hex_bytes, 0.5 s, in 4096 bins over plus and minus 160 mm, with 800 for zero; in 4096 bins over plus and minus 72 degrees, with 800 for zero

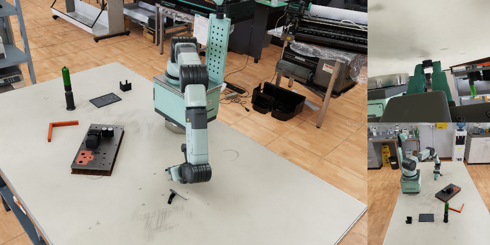R 2 904 1041, -38 59 71, -88 0 -48, 14. Camera 933, 3 54 84, 100 -5 0

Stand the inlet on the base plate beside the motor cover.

64F8046C8800800800EDD
